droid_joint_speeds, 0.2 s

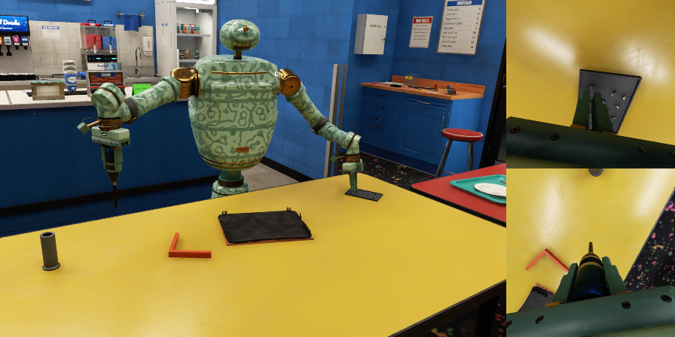R joints 64 55 -27 62 111 -143 96, 503 -559 267, 0 0 -100, -76 -65 0, 36. L joints -10 44 8 108 70 -102 70, 344 464 35, 15 9 -99, -51 86 0, 6. Torso joints 352. Base. Camera 1794 -624 661, -88 36 -30, 37 93 3

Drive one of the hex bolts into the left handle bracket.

[0.00, 0.00, 0.00, 0.00, 0.00, 0.00, 0.00, 1.00, 0.01, -0.02, 0.01, -0.03, 0.00, -0.02, 0.13, 0.93, 0.000, 0.000, 0.000, 0.00]
